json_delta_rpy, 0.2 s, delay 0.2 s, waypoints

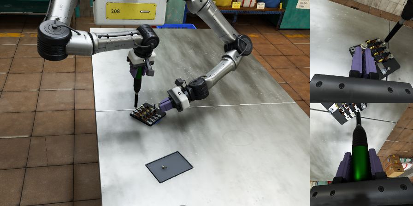R 280 7 209, -25 -10 -96, 34 -94 0, 31. L 347 108 75, 16 -92 -37, -98 -17 0, 4. Base. Camera 1389 -206 867, -79 21 -58, 20 98 9

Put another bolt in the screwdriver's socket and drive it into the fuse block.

{"right": {"position": {"x": 0.3, "y": 0.2, "z": -6.0}, "rotation": {"roll": 0.3, "pitch": -0.3, "yaw": 0.0}, "grip": 0.00}, "left": {"position": {"x": 1.1, "y": 0.0, "z": -0.4}, "grip": 0.00}, "base": {"forward": 0.3, "left": 0.0, "turn_left": 0.0}}
